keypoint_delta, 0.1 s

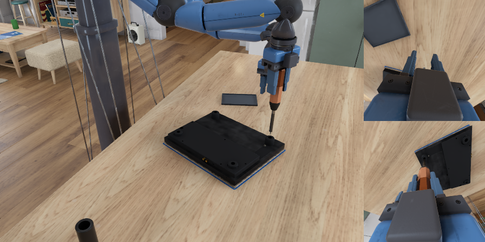R 264 411 840, 0 100 0, -87 0 -50, 31. L 315 546 1087, 0 100 -1, 82 -1 -58, 40. Base. Camera 638, -2 52 85, 100 4 0

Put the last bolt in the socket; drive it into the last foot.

R499499497473501484528501516 L500500500500499500500499500 B500500500
